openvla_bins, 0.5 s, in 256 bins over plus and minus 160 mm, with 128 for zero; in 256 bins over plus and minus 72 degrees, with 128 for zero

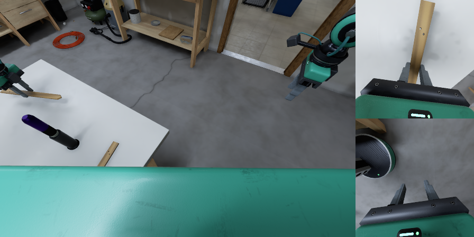R 395 -95 485, 0 52 85, 51 -73 45, 50. L -725 -126 671, 0 52 85, 14 -85 51, 26. Base. Camera 568, 0 -52 -85

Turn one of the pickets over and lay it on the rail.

128 128 128 128 128 128 116 208 112 92 128 132 135 45 128 128 128
